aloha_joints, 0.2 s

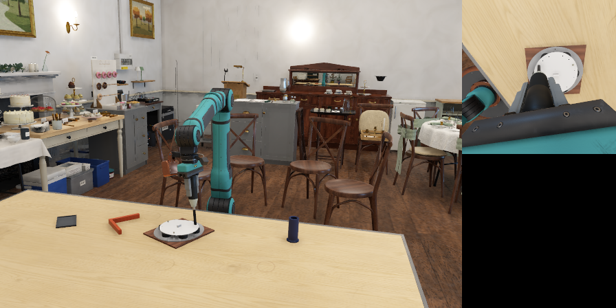R joints 22 -3 107 5 75 106, 593 -200 164, 5 7 -100, 77 -64 -1, 38. Base. Camera 2100 -322 671, -96 17 -23, 18 98 2
[0.391, -0.047, 1.861, 0.084, 1.308, 1.855, 0.34, 0.000, 0.000, 0.000]

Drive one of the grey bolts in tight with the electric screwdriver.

[0.466, -0.068, 1.892, 0.203, 1.273, 1.744, 0.25, 0.000, 0.000, 0.000]
